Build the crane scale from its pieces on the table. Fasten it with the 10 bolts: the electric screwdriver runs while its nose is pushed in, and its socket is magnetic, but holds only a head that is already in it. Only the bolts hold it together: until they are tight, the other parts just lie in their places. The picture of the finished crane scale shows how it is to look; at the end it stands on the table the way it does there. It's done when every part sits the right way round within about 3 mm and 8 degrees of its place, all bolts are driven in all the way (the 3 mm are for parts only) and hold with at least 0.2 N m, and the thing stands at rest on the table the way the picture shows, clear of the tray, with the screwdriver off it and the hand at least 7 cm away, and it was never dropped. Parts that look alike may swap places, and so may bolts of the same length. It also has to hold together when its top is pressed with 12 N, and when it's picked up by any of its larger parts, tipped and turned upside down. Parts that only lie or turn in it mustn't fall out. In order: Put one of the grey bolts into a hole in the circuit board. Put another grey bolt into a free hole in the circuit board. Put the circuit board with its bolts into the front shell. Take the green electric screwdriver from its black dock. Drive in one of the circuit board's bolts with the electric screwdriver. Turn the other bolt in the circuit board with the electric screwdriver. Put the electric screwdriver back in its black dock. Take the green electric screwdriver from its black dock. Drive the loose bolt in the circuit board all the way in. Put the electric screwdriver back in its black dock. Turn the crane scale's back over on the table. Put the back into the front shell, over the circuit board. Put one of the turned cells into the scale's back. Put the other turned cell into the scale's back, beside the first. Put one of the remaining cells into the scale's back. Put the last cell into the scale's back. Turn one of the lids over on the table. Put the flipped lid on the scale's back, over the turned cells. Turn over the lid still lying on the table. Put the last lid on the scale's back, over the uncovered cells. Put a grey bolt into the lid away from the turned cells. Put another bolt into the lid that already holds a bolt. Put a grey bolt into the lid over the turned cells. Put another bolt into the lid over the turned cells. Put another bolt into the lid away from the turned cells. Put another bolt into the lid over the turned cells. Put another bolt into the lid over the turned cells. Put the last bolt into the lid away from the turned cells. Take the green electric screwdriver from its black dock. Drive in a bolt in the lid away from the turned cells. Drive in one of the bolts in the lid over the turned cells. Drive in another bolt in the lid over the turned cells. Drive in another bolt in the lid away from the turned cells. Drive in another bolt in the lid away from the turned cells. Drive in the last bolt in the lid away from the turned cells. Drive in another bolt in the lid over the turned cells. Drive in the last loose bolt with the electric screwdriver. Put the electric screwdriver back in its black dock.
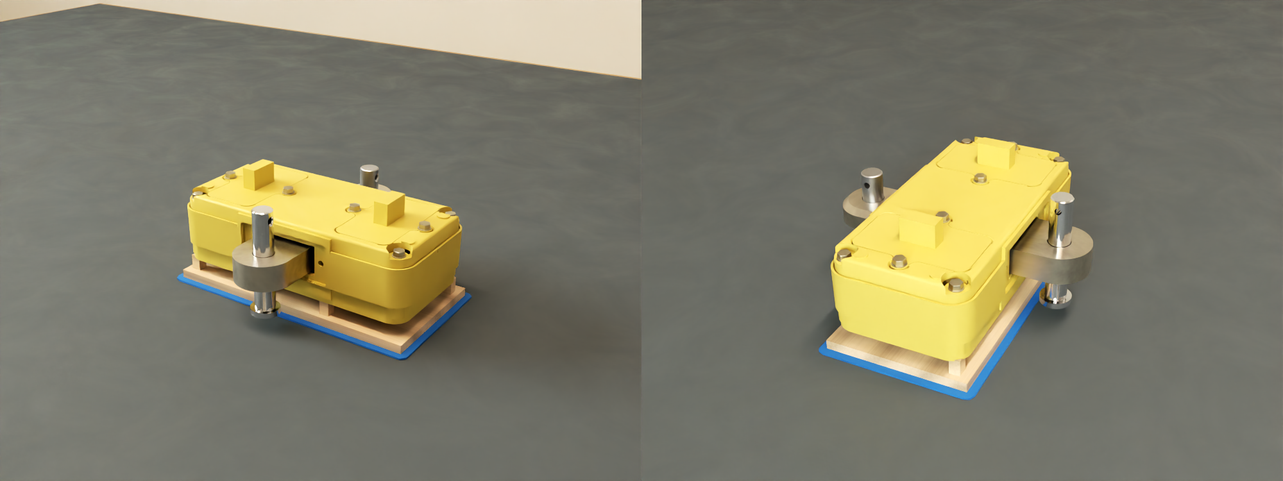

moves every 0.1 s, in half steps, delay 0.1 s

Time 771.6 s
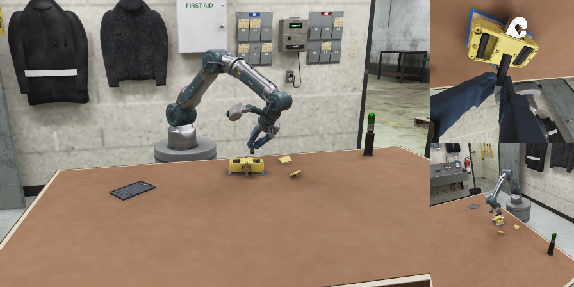C516 R534610611462581545408463488011e501523648

R504522502
hold
R498500502500500500500
hold
hold
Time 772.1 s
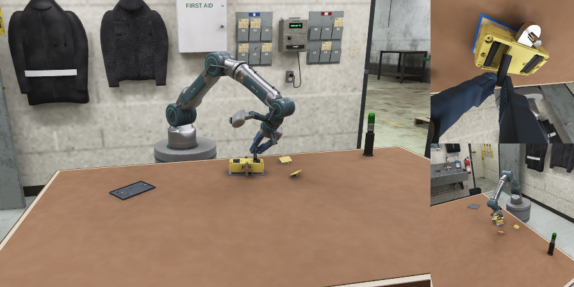C516 R536615611462581545408464486011e503525647

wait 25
R500502504
R500508504
R500514502
R500516502
R500514502
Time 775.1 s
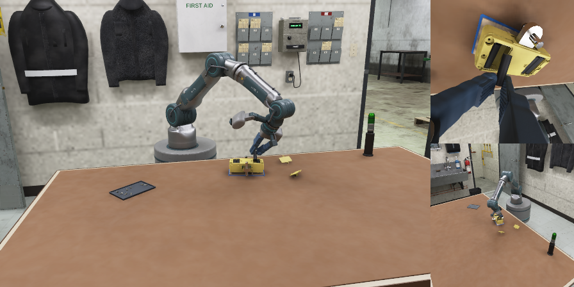C516 R536617611462581545408464486011e503526647

R498510502
R498504502
hold
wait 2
R500498502
hold
